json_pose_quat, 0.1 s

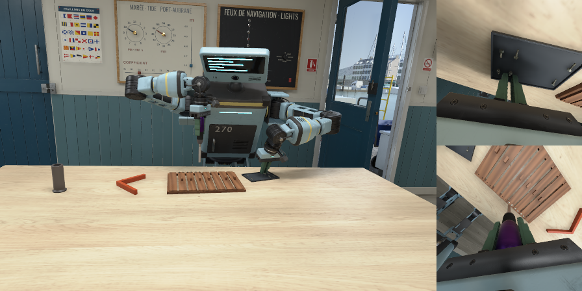R 404 -194 962, 0 0 -100, 87 -50 0, 34. L 390 115 778, -36 -10 -93, 28 -96 0, 8. Base. Camera 1620 -242 1194, -97 11 -23, 10 99 4
{"right": {"position": [0.404, -0.194, 0.962], "rotation": [0.000, 0.866, 0.500, -0.001], "gripper": 0.034}, "left": {"position": [0.390, 0.115, 0.778], "rotation": [0.024, 0.972, 0.138, -0.187], "gripper": 0.008}, "base": [0.000, 0.000, 0.000]}

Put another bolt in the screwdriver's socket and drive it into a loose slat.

{"right": {"position": [0.404, -0.194, 0.963], "gripper": 0.000}, "left": {"position": [0.389, 0.114, 0.776], "gripper": 0.002}}
